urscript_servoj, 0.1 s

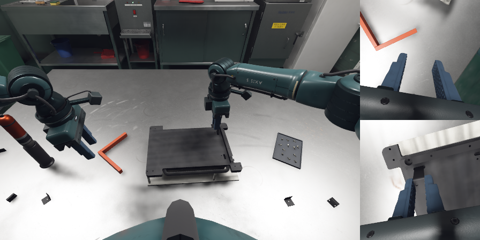R joints 85 19 -99 64 -90 83 132, 558 -132 875, -5 -6 -100, -100 -5 6, 16. L joints 105 65 -112 118 -84 71 -24, 401 247 941, 4 -17 -98, -97 -26 0, 40. Torso joints 394. Base. Head 0 44. Camera 112 0 1326, 72 0 -69, 0 -100 0
servoj([1.4868, 0.3395, -1.7248, 1.1178, -1.5624, 1.4519, 2.3040]) # right
rq_move(218) # right
servoj([1.8246, 1.1391, -1.9475, 2.0657, -1.4712, 1.2321, -0.4244]) # left
rq_move(161) # left
set_torso([0.394])
set_base([0.000, 0.000, 0.0000])
set_head([0.0012, 0.7669])

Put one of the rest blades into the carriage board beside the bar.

servoj([1.4871, 0.3360, -1.7235, 1.1127, -1.5624, 1.4510, 2.3022]) # right
rq_move(255) # right
servoj([1.8244, 1.1392, -1.9475, 2.0649, -1.4707, 1.2320, -0.4254]) # left
set_base([0.000, 0.000, 0.0001])
